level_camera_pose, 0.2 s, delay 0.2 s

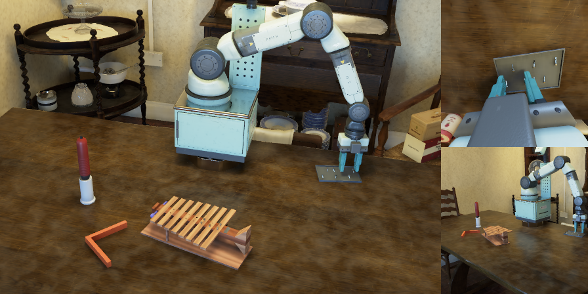R 488 1037 1624, 1 100 -5, -100 1 -4, 42. Camera 1072, 2 51 86, 100 -4 0
R622759656501600495400501496042

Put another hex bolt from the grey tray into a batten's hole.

R622761656501600495400501497011
